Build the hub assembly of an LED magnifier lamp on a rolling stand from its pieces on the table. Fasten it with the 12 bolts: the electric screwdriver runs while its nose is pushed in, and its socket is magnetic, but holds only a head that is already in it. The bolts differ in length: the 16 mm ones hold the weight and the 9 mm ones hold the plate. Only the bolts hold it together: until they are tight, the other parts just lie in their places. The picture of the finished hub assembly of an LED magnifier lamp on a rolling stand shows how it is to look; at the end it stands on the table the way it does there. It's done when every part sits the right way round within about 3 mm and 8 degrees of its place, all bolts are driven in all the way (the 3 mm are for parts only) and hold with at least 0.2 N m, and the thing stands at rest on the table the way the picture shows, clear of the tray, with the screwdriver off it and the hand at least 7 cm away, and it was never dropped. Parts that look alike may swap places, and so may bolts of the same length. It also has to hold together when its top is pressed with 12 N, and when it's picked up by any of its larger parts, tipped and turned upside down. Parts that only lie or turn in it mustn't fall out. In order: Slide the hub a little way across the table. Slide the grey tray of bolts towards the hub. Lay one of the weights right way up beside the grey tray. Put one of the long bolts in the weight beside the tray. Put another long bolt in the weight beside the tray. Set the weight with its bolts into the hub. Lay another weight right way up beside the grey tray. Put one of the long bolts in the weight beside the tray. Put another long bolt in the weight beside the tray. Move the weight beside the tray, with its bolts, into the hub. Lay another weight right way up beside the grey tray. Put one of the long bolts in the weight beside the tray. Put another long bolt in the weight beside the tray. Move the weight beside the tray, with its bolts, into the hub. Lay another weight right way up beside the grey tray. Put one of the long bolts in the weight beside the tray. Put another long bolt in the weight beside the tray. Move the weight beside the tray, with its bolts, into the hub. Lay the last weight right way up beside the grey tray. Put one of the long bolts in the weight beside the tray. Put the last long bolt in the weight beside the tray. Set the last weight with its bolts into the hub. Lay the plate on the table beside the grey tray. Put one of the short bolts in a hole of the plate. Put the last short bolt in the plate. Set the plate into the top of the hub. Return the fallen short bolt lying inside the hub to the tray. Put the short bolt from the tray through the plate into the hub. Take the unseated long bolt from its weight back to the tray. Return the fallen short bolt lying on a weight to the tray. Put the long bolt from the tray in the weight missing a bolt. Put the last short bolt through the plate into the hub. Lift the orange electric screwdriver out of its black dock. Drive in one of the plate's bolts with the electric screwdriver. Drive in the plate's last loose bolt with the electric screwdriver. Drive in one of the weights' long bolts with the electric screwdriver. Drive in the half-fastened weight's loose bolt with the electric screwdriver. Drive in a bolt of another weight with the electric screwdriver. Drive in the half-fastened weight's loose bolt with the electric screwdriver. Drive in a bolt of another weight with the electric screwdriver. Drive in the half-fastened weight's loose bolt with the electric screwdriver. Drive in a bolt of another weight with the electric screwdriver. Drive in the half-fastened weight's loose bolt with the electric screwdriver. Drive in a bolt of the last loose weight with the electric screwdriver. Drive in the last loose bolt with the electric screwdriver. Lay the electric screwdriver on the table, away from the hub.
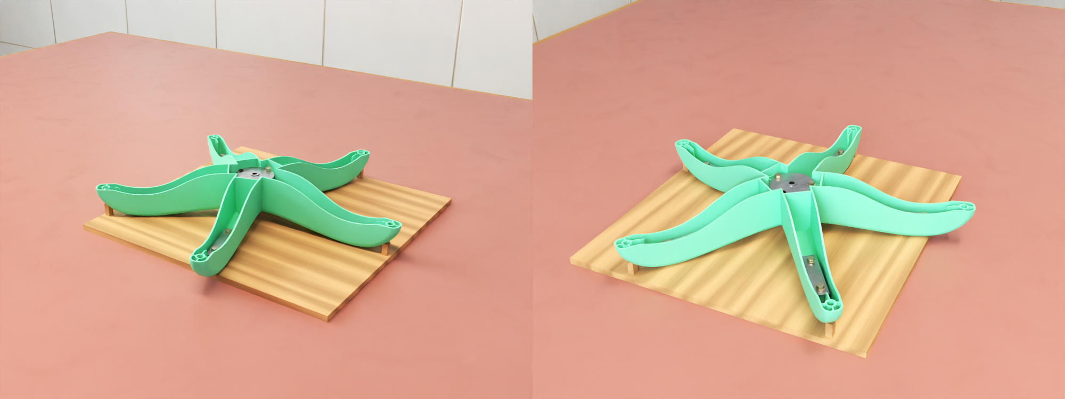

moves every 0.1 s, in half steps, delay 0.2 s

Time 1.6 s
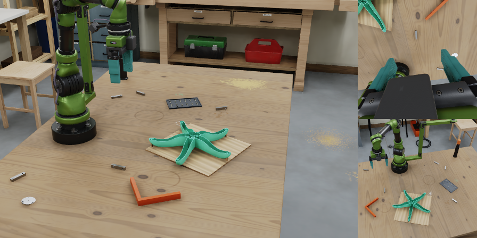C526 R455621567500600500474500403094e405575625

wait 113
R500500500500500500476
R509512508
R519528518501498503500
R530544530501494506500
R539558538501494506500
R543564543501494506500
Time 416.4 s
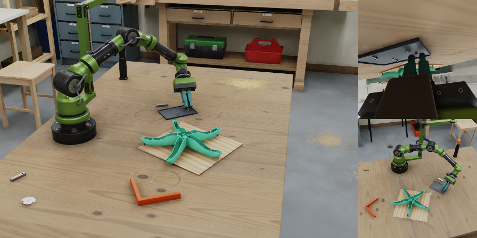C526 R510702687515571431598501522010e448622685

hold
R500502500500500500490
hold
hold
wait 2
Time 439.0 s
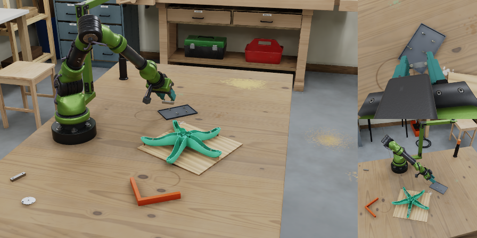C526 R489684671536574557588494452039e425590598

R513500441498538499500
R513500441497536498500
R514502440497536498500
R514504440498538499500
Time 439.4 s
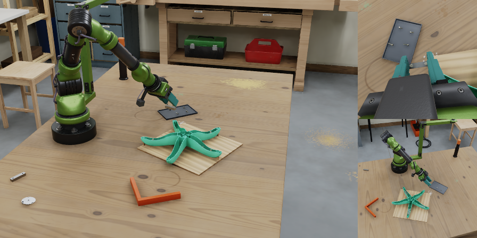C526 R493684658551574543571492430039e418585601

R514506440498538499500
R511508440497536498500
R511514440497536498500
R512518443497534501500
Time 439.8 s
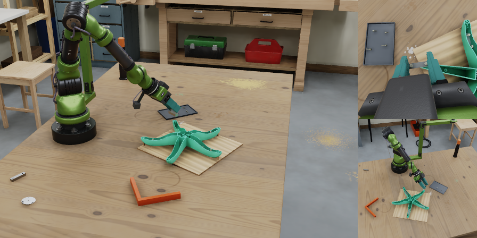C526 R496685645562574526548490413039e416582606

R508516455497528501500
R505510467498520499500
R501506484498510499500
R501502496
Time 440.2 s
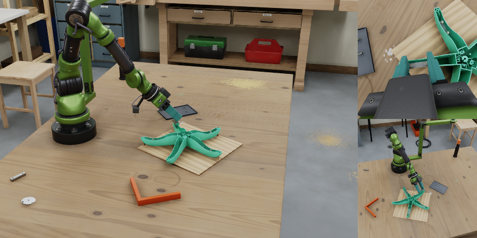C526 R498688634567574511528488405039e418582609

hold
hold
Re502492526
hold
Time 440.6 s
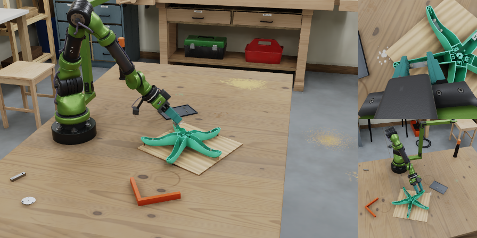C526 R498689632567574507524487404039e419582610

hold
hold
hold
hold
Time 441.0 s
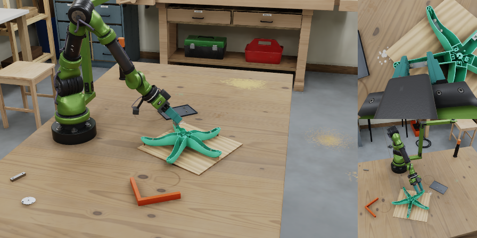C526 R498689632567574507524487404039e419581613

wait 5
R503502502
R512506503
R515512503
R509520501
R500522500
R498520499
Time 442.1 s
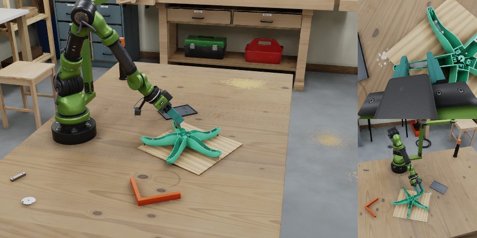C526 R500690633567574507524487404039e422582612

R500516500
R499512502
R500508500
hold
